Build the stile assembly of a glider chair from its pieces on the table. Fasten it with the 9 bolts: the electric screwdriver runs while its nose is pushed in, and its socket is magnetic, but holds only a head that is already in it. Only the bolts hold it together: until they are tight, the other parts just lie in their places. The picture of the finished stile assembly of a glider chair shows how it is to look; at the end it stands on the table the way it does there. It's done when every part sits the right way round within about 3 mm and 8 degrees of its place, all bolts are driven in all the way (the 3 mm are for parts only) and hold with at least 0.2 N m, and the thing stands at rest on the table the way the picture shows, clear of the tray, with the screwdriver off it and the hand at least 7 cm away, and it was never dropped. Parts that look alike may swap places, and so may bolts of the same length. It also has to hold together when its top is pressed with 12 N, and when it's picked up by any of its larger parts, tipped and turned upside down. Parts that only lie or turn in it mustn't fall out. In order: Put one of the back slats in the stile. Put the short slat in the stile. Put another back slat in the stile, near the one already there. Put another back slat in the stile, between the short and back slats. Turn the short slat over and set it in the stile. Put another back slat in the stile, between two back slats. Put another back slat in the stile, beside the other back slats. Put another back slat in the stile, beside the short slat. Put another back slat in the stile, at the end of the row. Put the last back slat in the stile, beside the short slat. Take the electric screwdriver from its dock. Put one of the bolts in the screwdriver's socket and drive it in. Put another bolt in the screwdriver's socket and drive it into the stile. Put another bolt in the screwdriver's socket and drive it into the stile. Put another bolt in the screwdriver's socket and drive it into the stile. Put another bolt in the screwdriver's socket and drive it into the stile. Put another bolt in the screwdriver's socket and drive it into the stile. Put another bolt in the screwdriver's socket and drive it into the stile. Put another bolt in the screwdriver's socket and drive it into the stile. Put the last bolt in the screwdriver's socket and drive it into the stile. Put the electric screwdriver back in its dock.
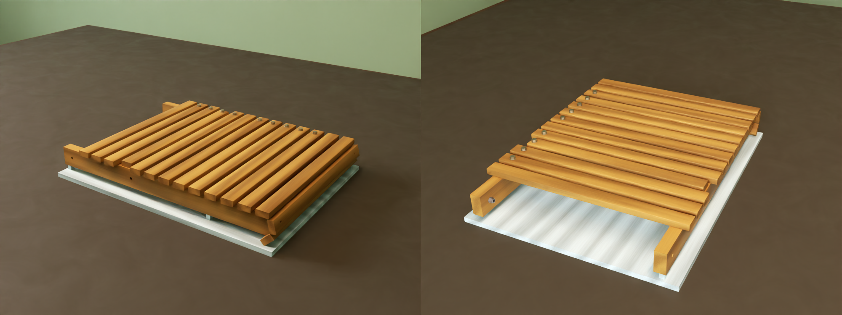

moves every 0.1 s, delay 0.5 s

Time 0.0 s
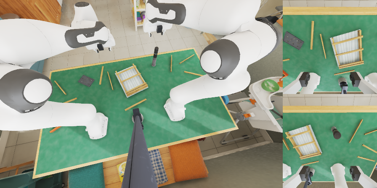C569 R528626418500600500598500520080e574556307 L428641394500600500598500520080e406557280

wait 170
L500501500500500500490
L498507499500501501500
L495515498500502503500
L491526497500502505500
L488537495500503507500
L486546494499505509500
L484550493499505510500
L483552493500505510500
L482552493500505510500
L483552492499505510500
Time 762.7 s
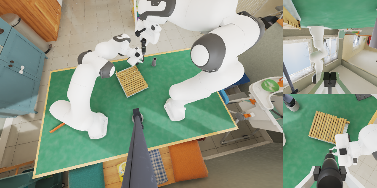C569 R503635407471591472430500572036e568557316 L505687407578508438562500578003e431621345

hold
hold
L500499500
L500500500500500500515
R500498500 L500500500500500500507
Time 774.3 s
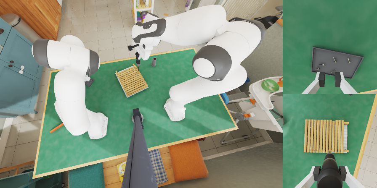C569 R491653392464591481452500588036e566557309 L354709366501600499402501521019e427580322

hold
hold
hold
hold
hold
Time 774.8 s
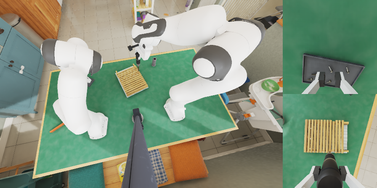C569 R491653392464591481452500588036e566557309 L352715366500600500402500520019e426584326

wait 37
L500501500500499500497
L500503500501496500496
L500505501501494500509
L499507501501492500497
L499508501500492500500
L499508500500494500500
L500507501500497500500
L499506500
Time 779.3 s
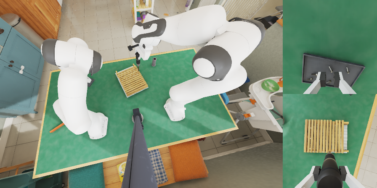C569 R491653392464591481452500588036e566557309 L352716366500600500401500516015e426585327

L500504500
L500502500
L500501500
L500501500
hold
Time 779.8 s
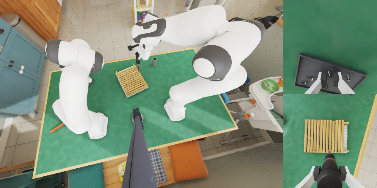C569 R491653392464591481452500588036e566557309 L352719366500600500400500506012e426588330

hold
hold
hold
L500500500500500500497
hold
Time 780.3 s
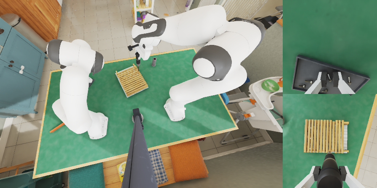C569 R491653392464591481452500588036e566557309 L352721366500600500400500506012e426588331

hold
hold
L500500500500500500497
hold
hold
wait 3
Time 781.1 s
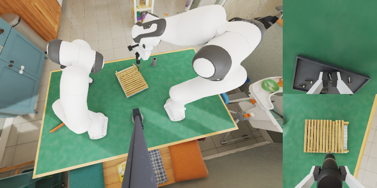C569 R491653392464591481452500588036e566557309 L352721366500600500400500506002e426589331

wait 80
R500500500
R500503501
R500506501
R500506500
R500504500
R500503500
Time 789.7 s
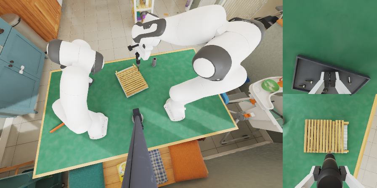C569 R491653392464591481452500588036e566557309 L352721366500600500400500506002e426589331

R501503500
R501502500
R500501500
R500501500
R500501500
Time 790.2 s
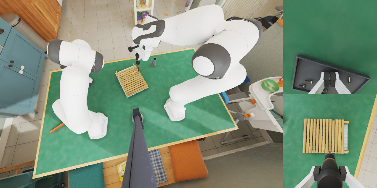C569 R491656392464591481452500588036e566557311 L352721366500600500400500506002e426589331

R500501501
R500501501
hold
hold
hold
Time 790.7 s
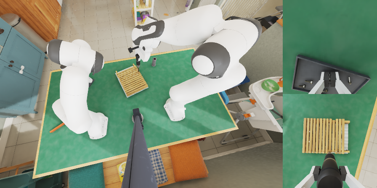C569 R491658392464591481452500588036e566557311 L352721366500600500400500506002e426589331

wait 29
R500500500
R500501500
R500502500
hold
hold
hold
hold
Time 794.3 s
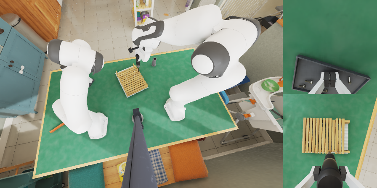C569 R491659392464591481452500588036e566557312 L352721366500600500400500506002e426589331

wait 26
R500499500
R500498500
hold
R500498500
R500499500
R500500500
hold
hold
hold
hold
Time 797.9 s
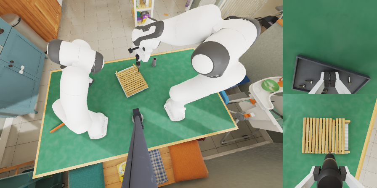C569 R491659392464591481452500588036e566557312 L352721366500600500400500506002e426589331

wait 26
R500500500
R500501500
R500502500
R501504500
R501504500
R500503500
R500503500
hold
hold
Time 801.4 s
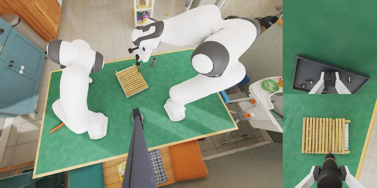C569 R491659392464591481452500588036e566557313 L352721366500600500400500506002e426589331

hold
R500503499
hold
hold
R500503500
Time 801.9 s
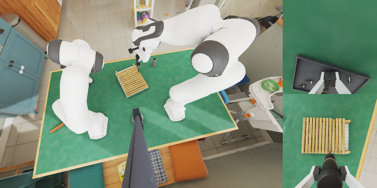C569 R491660392464591480452500588036e565557313 L352721366500600500400500506002e426589331

hold
hold
R500503499
hold
R500504499
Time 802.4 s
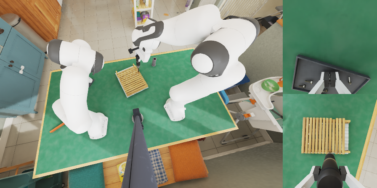C569 R491660392464591480452500588036e565557313 L352721366500600500400500506002e426589331

hold
hold
hold
hold
hold
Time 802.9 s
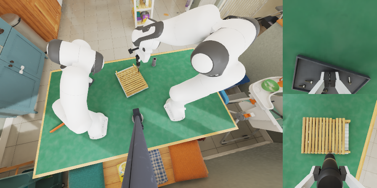C569 R491660392464591481452500588036e565557313 L352721366500600500400500506002e426589331

hold
hold
R500503500
hold
R501504500
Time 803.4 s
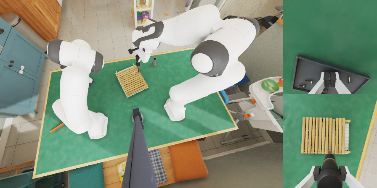C569 R491660392464591481452500588036e565557313 L352721366500600500400500506002e426589331

hold
hold
R500503500
hold
hold
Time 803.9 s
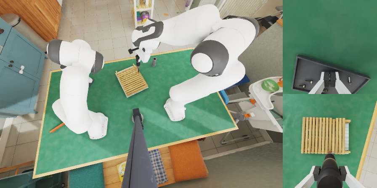C569 R491661392464591480452500588036e565557313 L352721366500600500400500506002e426589331

hold
hold
hold
R500504500
hold
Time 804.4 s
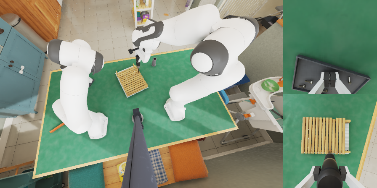C569 R491661392464591480452500588036e565557314 L352721366500600500400500506002e426589331

hold
hold
hold
R500503499
hold
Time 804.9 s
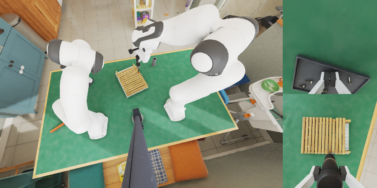C569 R491661392464591480452500588036e565557314 L352721366500600500400500506002e426589331

hold
hold
R501504500
hold
hold
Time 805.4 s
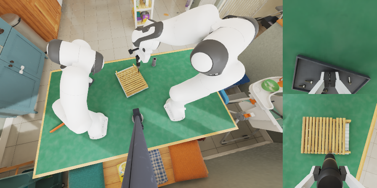C569 R491661392464591480451500587036e565557314 L352721366500600500400500506002e426589331

hold
hold
hold
R500502499
R500500499
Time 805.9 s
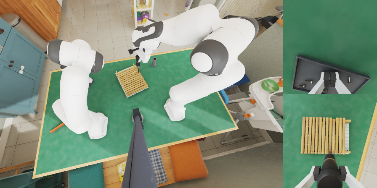C569 R491661392464591480452500588036e565557314 L352721366500600500400500506002e426589331

R500499499
R500498500
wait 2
R500502500
R500504500
R500506500
R500506500
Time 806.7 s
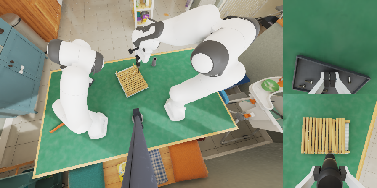C569 R491660392464591481452500588036e565557313 L352721366500600500400500506002e426589331

R500506500
hold
R501503499
R501501499500498500500
R500499499500497500500
R500498499500497500500
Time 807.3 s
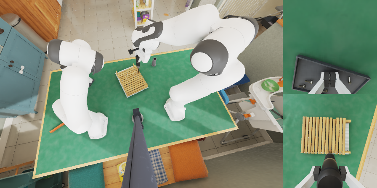C569 R491661392464591480452500588036e565557314 L352721366500600500400500506002e426589331

R500498499
R500499500500499500500
R500500500
hold
hold
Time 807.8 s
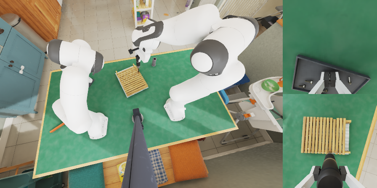C569 R491661392464591479450500586036e565557314 L352721366500600500400500506002e426589331

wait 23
R500499500
R500498500
R500497500
R500496500
R500495500
hold
R500498501
